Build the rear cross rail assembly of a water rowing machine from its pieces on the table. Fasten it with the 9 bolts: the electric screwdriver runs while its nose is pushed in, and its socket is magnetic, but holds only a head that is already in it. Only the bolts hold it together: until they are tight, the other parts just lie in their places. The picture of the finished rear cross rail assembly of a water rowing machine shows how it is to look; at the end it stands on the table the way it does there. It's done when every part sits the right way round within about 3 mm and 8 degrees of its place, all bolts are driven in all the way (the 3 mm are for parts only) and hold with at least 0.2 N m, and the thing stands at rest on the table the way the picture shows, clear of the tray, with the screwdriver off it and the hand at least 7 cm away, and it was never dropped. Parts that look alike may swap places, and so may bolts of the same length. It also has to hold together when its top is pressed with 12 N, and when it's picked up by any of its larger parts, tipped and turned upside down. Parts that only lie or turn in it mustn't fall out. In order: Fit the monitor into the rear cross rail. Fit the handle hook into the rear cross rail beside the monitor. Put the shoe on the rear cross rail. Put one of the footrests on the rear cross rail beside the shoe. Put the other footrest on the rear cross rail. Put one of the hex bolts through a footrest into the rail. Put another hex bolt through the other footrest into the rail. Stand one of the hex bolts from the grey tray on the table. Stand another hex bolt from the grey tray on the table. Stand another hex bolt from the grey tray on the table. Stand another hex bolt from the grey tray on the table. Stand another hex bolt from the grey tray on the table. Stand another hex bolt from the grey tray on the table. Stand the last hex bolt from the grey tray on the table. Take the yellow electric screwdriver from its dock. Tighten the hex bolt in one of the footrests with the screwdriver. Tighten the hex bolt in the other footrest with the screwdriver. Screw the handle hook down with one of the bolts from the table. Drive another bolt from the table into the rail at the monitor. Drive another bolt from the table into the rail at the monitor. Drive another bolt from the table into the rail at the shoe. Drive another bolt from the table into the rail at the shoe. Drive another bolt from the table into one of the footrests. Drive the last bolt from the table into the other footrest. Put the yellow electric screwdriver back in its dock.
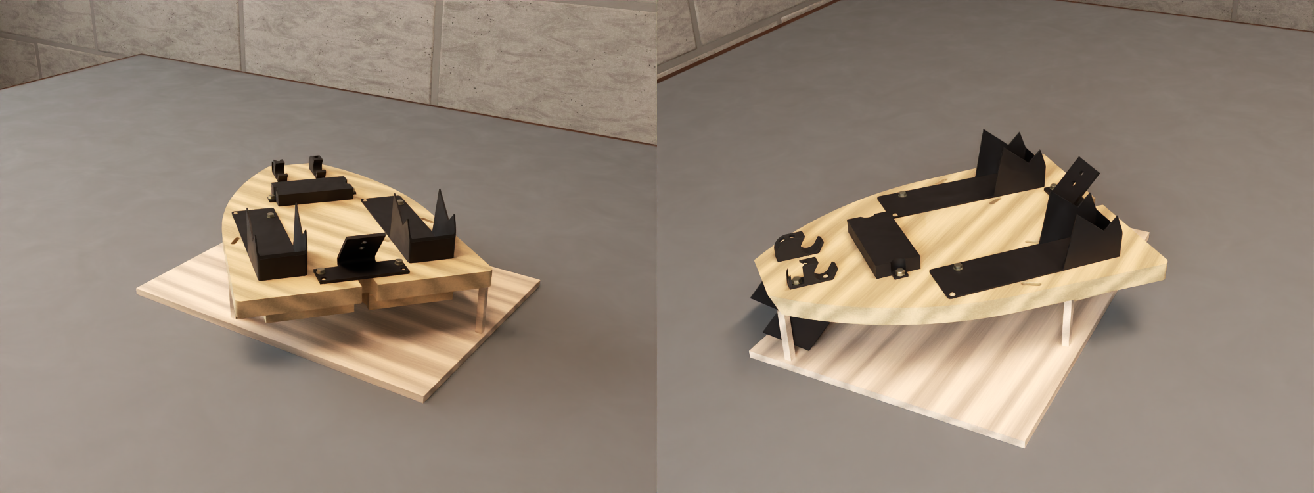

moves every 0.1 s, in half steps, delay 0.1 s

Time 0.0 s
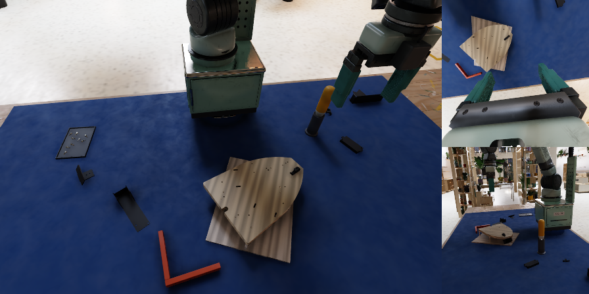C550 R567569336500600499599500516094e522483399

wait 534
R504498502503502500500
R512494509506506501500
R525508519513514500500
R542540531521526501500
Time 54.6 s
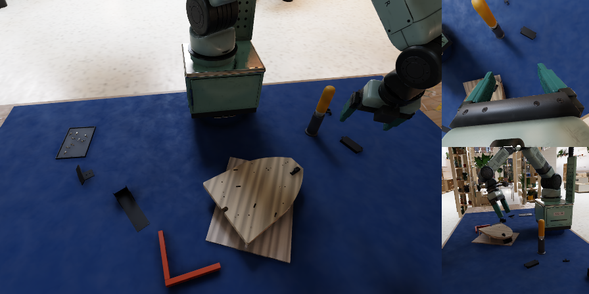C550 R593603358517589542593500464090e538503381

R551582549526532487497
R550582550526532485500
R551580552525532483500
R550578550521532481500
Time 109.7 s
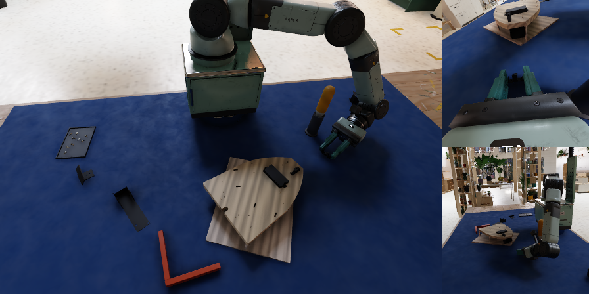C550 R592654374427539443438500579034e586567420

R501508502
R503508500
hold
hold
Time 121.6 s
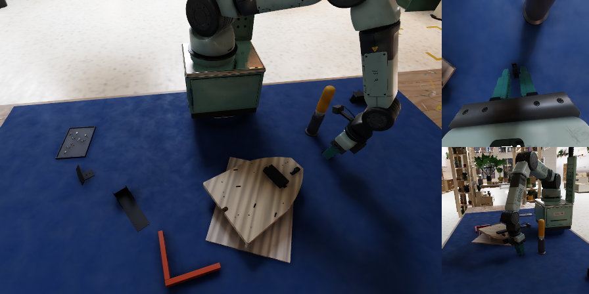C550 R595657374484597520578500563021e567531387

R500506500500500500500
hold
R500500500
hold
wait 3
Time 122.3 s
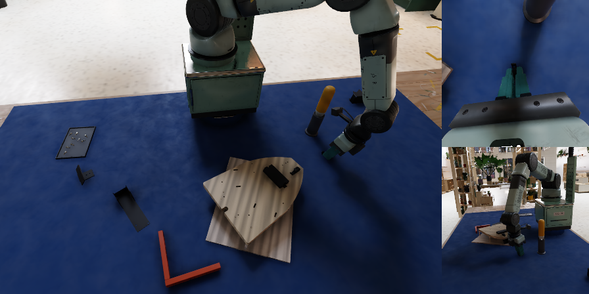C550 R595657374483597520578500563008e567532387

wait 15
R499496498500498500500
R495480497500494500500
R484462490500484500500
R461454477500462500500
R439454464500440500500
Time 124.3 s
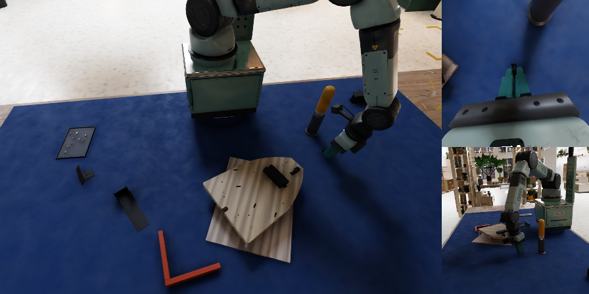C550 R591651372481597517568500573008e564526387

R427456459501430502500
R425462460501428502500
R426468464501426502500
R424470465500426500500
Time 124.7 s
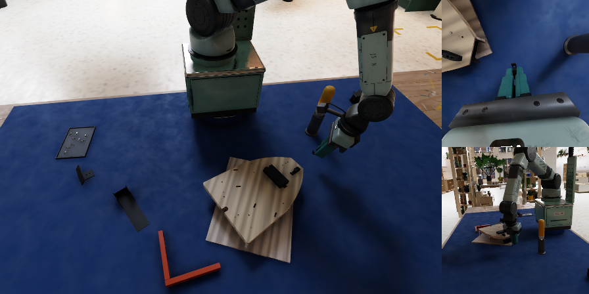C550 R577643364475597508528500596008e556516385

R426470467500426500500
R428474473501428502500
R429478477501428502500
R435486482500434500500
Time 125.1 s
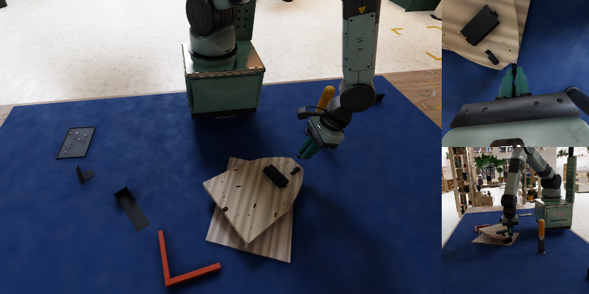C550 R560637357475596492467499594008e547506385

R452502487500450500500
R469516494498468501500
R486518498498486501500
R494512499
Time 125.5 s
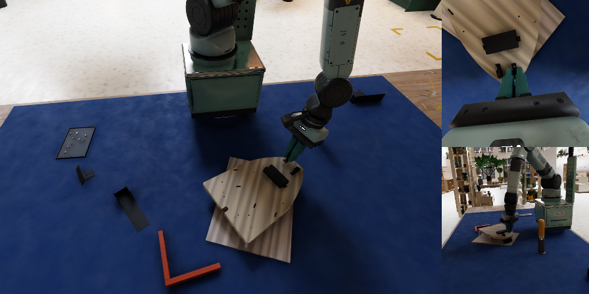C550 R552639356477596485443499582008e547505386

R500508500500500500500
R502506499
hold
hold
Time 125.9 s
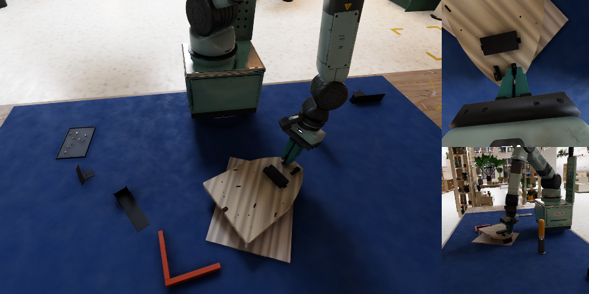C550 R553640356477596485443499582008e547506385

hold
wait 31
R500504500
R500506500
R500506500502500499500
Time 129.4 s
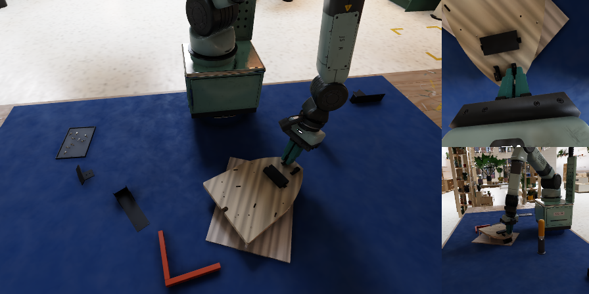C550 R553641356477596485443499582008e548507385

R500504500
R500504500
hold
R500502500
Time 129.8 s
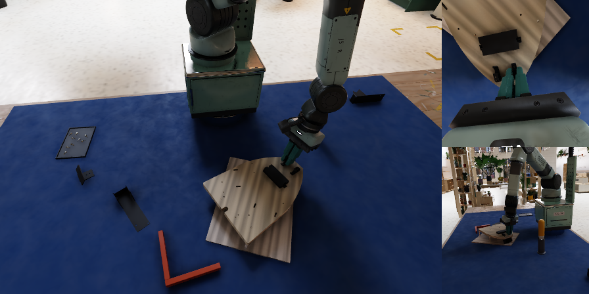C550 R553641356478597486443499582008e548507384

hold
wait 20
R500500500500500500514
hold
hold
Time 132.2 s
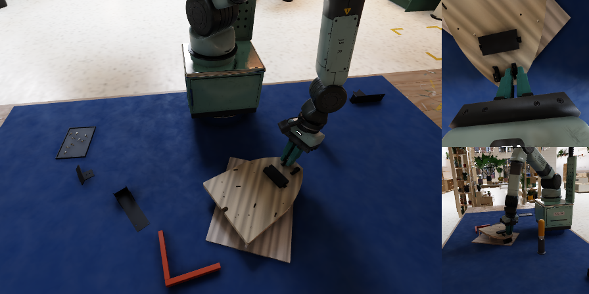C550 R553641356478597486443499582023e548507384

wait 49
R500498500
R500484500
R499466498500502500503
R478462479499518498500
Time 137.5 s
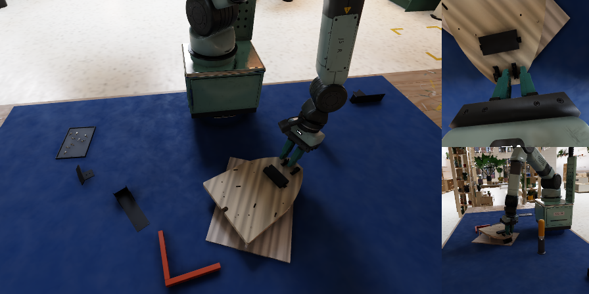C550 R552638356478597486444499583022e545505385

R453472453500538497508
R433486441502552496500
R426498439503558495504
R420504438501560494500
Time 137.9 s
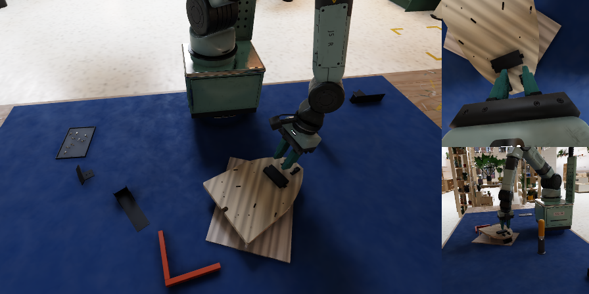C550 R542634346477597493470500595035e533503376

R416506442501558494504
R411506445499556496500
R412508452499556496504
R410508457499556496500
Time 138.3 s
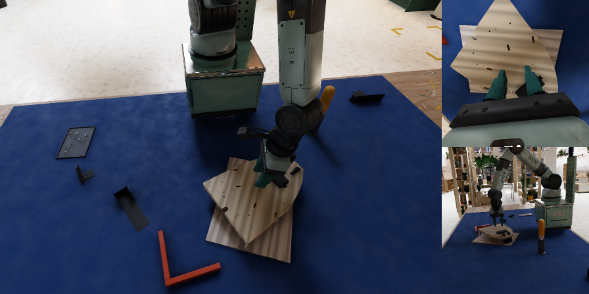C550 R521636332481598504518500598042e518506367

R409508462499554496505
R403510467498554497500
R404510471498554497503
R403508477498554497500
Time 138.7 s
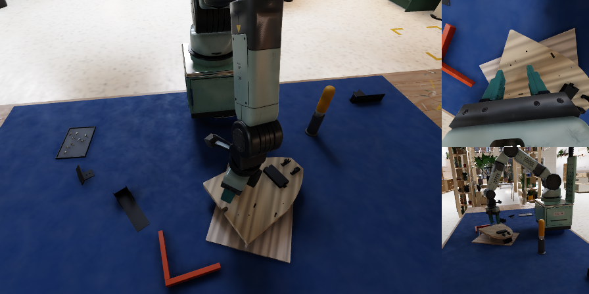C550 R503637326486599509551500586051e504509361

R401508481498552497504
R400508487495552497500
R399508491495552497504
R399508495496552498500
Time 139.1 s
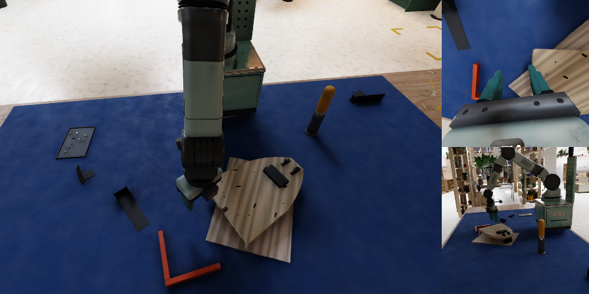C550 R482639322493599511580500560058e489512359

R396508500496552498504
R400508505496550498500
R398508509496550498504
R402506514496548501500
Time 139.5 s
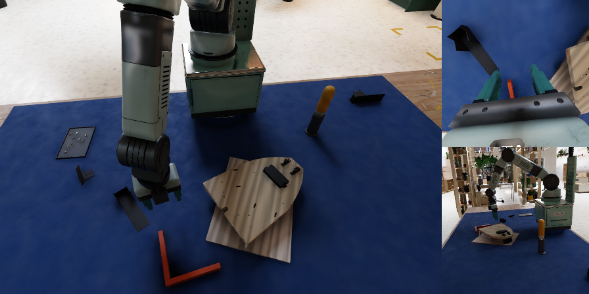C550 R460641322498600510597499525066e475515359

R401506520496548501503
R402506524496548501500
R401508530496548501504
R401508532496550501500
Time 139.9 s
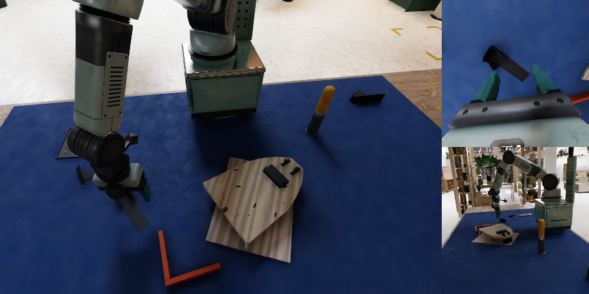C550 R439642327501600507599500490073e462517362

R402508537496550501504
R407508540496546501500
R406508546497546502503
R410510551497546502500
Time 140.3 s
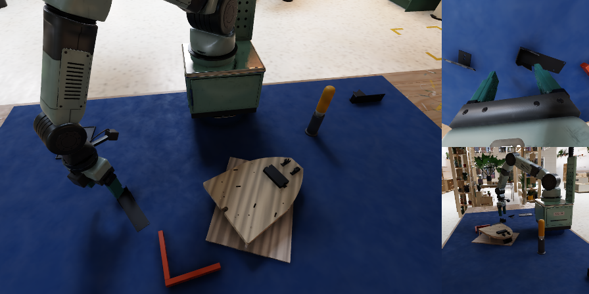C550 R417644335502600503589499455081e450520367

R412510554497546502503
R413512558497546502500
R422514559497544502500
R439520548498534504500
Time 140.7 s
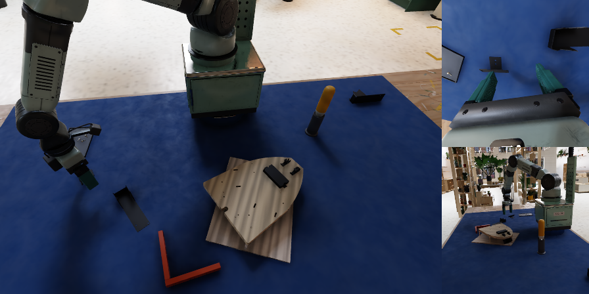C550 R397647349501600500566499425083e440523373

R461524531500522503500
R482518516498512501500
R492506506498504501504
hold
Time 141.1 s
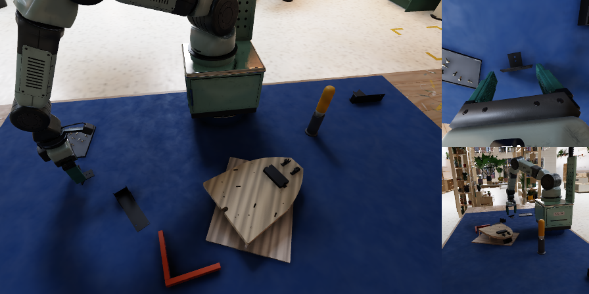C550 R392650353500600499558499418083e436526375

hold
hold
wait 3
R500500500500500500503
hold
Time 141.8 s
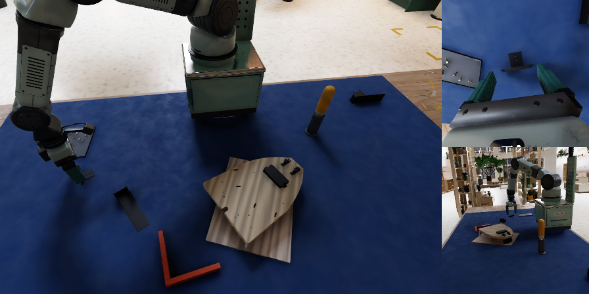C550 R392650353499600499558500418087e436526375

hold
R500500500500500500494
hold
hold
hold
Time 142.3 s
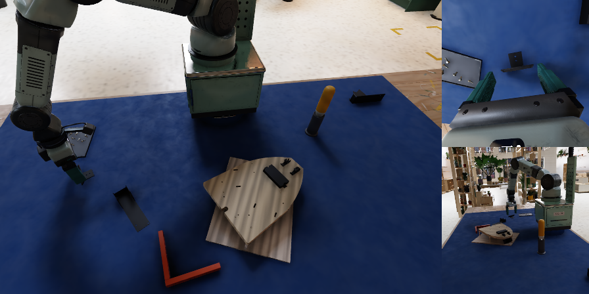C550 R392650353499600499558500418084e436526375

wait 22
R502504499
R505516496502502499500
R505528493
R503532495
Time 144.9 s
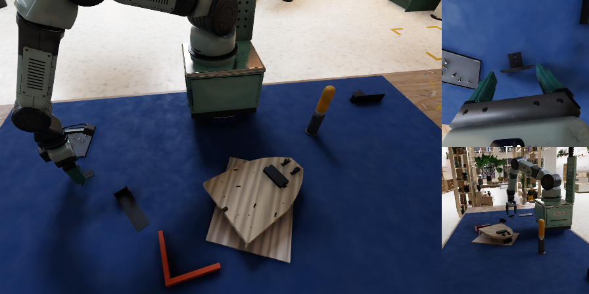C550 R392652353500600500557500418084e436529374

R502530499501500502460
R500516500501500502460
R500504500500500500460
hold
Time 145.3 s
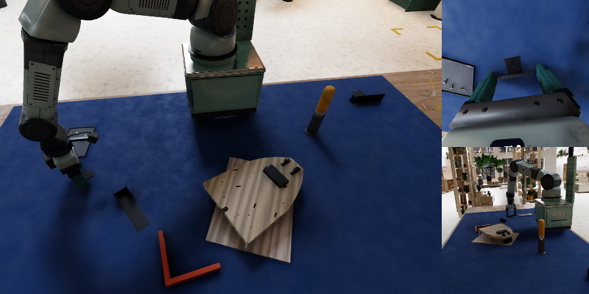C550 R392657352499600500557501418078e435532373

R500500500500500500490
R500500500500500500490
R500500500500500500490
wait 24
R500488500500496500500
R497474500500488500500
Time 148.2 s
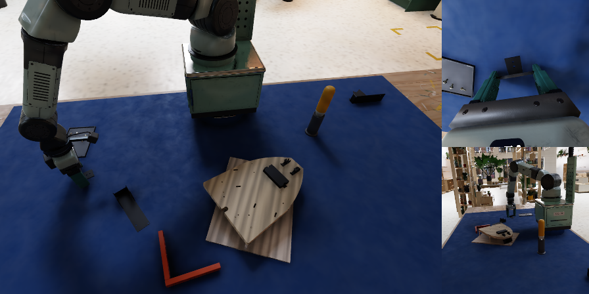C550 R392657352500600500557500418071e435531373

R494466499500472500500
R494472499500452500500
R492482499500438500500
R490488497500434500500
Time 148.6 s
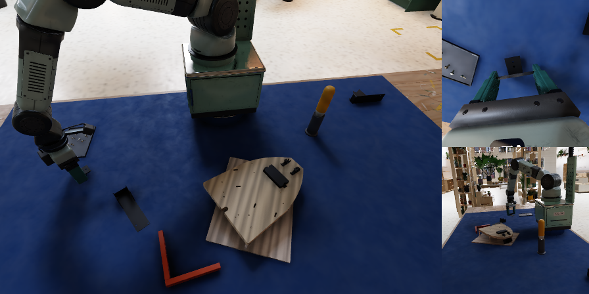C550 R391651352499600500577501436071e434527376

R492492499500432500500
R492494499500432500500
R490496497500434500500
R489496499500432500500
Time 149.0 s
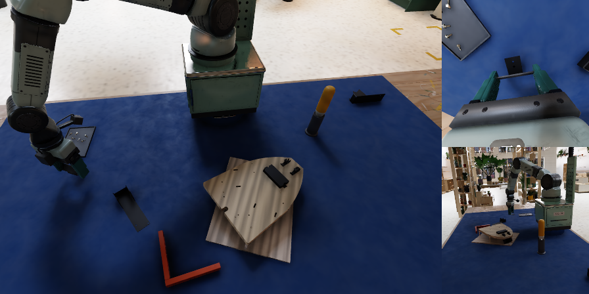C550 R389649352499600500598501482071e431526381

R492500499500432500500
R492500499500430500500
R492504499500432500500
R492508499500436500500
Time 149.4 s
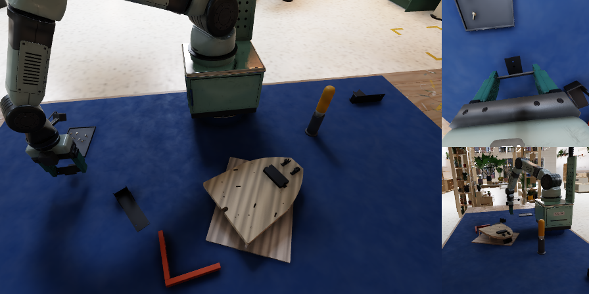C550 R388649351499600500595501532071e427527385

R494516499500448500500
R494526499500466500500
R497526500500484500500
R498518501
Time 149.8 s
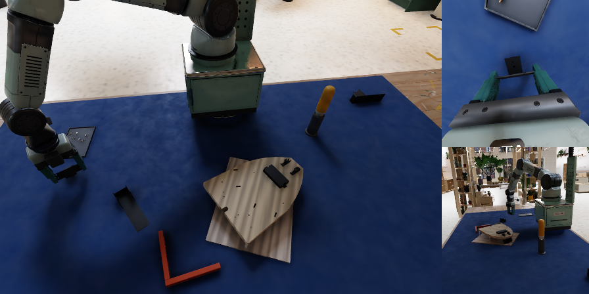C550 R387654351499600501579500561071e424532386

R500508500498498501500
R500506500
R500504500
hold
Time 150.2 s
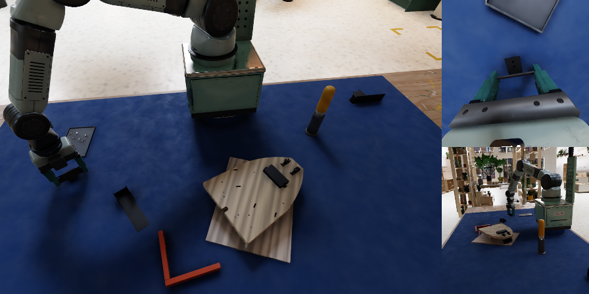C550 R386656351499600500578501563071e423533386

hold
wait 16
R500504500
R500506500
R500508500
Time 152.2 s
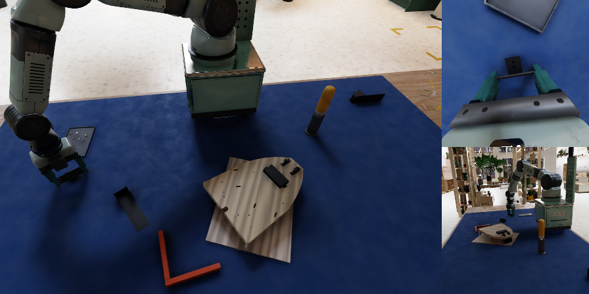C550 R386656351499600500578501563071e423533386

hold
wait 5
R500502500500500500514
hold
hold
